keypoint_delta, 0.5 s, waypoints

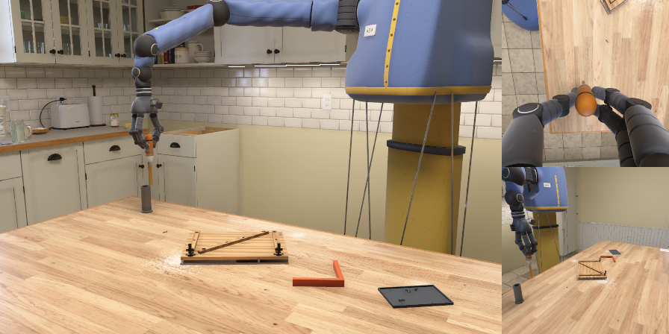R -391 234 1705, 5 100 -8, -60 -3 -80, 17, tips 0 -24 175, 15 19 177, -15 12 176. Base. Camera 523, 0 19 98, 100 0 0

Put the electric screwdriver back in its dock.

R469494564488500490506501514t500519492i500476489m500495498 B500500500
